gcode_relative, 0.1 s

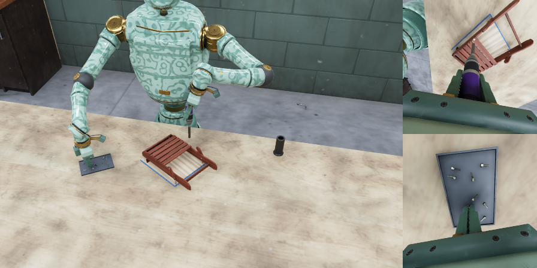R 591 -237 15, 0 0 -100, 75 66 0, 2. L 429 192 254, 4 -35 -94, 100 8 1, 32. Base. Camera 1659 533 1214, -74 -17 -65, -22 98 0

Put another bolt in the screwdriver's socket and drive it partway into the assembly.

T1 G91 G1 X0.0 Y0.0 Z0.0 A0.0 B0.0 C0.0 S0.0
T2 G91 G1 X0.0 Y0.0 Z0.0 A0.0 B0.0 C0.0 S0.5
